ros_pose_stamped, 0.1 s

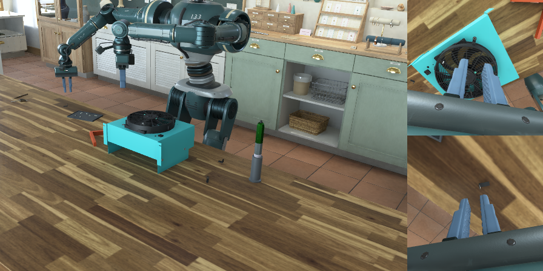R 280 -643 91, 3 6 -100, 81 -59 -1, 16. L 513 17 306, 0 0 -100, -70 -71 0, 22. Base. Camera 1641 1207 770, -75 -53 -38, -59 80 5
right_pose: {position: {x: 0.2803, y: -0.6431, z: 0.0912}, orientation: {x: -0.890, y: -0.455, z: -0.028, w: 0.021}}
right_gripper: {position: 0.0163}
left_pose: {position: {x: 0.5130, y: 0.0175, z: 0.3057}, orientation: {x: 0.926, y: -0.379, z: 0.000, w: 0.002}}
left_gripper: {position: 0.0222}
base: {forward: 0.0000, left: 0.0000, turn_left: 0.000}

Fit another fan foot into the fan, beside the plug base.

right_pose: {position: {x: 0.2769, y: -0.6570, z: 0.0671}, orientation: {x: -0.890, y: -0.455, z: -0.002, w: 0.000}}
left_pose: {position: {x: 0.5130, y: 0.0175, z: 0.3056}, orientation: {x: 0.926, y: -0.378, z: -0.001, w: 0.002}}
